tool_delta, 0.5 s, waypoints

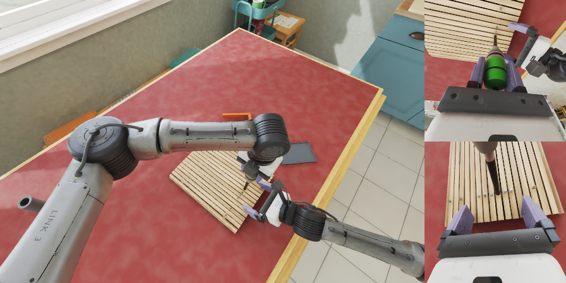R 149 632 175, -66 53 53, 63 0 78, 94. L 117 488 211, 0 100 -1, 78 0 -63, 38. Base. Head 0 58. Camera 679, 0 84 54, 100 0 0

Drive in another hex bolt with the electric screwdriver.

R499500501500500500500 L499499505500500500490 B500500500 E499500
